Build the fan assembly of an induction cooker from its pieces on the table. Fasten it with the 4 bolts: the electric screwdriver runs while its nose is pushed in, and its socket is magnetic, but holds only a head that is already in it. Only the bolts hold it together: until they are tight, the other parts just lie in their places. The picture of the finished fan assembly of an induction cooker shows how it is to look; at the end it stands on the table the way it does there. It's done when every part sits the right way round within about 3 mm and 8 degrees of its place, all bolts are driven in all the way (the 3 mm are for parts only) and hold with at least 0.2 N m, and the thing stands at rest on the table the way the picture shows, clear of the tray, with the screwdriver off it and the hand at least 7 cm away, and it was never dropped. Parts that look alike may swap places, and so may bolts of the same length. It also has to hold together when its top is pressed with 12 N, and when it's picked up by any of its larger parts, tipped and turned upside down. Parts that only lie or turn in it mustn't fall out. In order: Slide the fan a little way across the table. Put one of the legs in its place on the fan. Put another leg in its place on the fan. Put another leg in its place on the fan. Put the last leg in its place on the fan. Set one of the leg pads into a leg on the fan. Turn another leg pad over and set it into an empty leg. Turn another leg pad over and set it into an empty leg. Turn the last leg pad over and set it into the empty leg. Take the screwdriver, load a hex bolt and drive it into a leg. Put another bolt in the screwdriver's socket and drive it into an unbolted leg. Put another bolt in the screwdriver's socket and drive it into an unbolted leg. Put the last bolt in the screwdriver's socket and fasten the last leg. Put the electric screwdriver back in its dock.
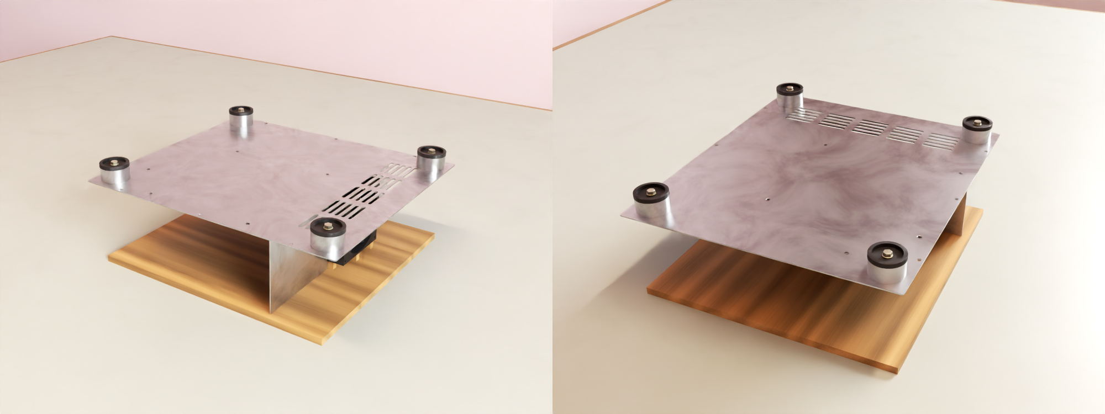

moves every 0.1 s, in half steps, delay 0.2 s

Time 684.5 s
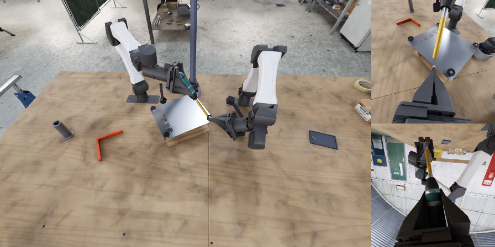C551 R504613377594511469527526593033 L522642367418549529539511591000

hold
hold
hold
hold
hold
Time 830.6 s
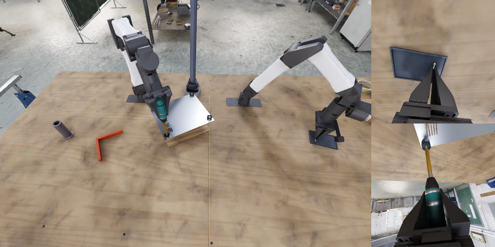C551 R475623354530572438591499542033 L654678364504600497405505531001

hold
hold
L498510504502500502504
hold
hold
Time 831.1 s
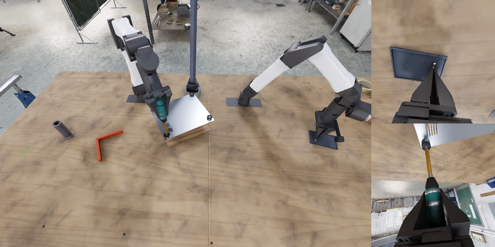C551 R475623354530572438591499542033 L654678364504600497405505531002

hold
hold
hold
hold
hold
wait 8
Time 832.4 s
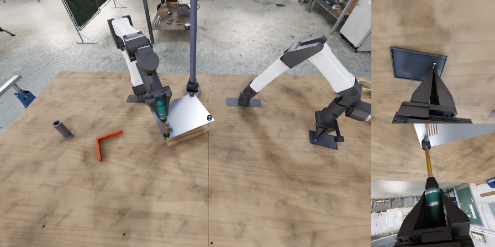C551 R475623354530572438591499542033 L654678364504600497405505531002

hold
hold
hold
hold
hold
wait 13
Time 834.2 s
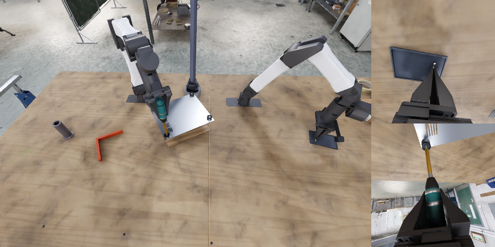C551 R475623354530572438591499542033 L654678364504600497405505531002

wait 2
R511468487 L498508502
R509468493487500493500 L498492500500502502500
R508466499485500496500 L498472498498502500500
R508462501 L491452495496506500500
R510460499483500492500 L483436496492508501500
L465430494489514505500
L447434494483518510500
R509468489 L432444489479524514500
